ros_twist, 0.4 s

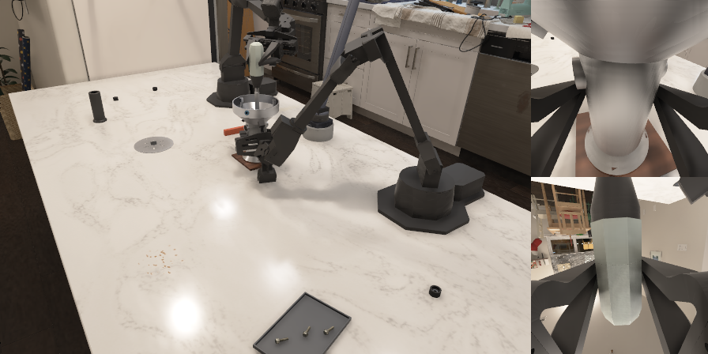R 281 64 301, 85 48 -24, -49 87 0, 34. L 262 36 84, -32 -94 -13, -95 32 -1, 61. Camera 831 974 565, -47 -73 -49, -84 54 0

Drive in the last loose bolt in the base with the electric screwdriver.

right_twist: {linear: {x: -0.003, y: 0.001, z: -0.008}, angular: {x: -0.01, y: -0.02, z: 0.02}}
right_gripper: {position: 0.030}
left_twist: {linear: {x: 0.000, y: 0.000, z: 0.000}, angular: {x: 0.00, y: 0.00, z: 0.00}}
left_gripper: {position: 0.057}
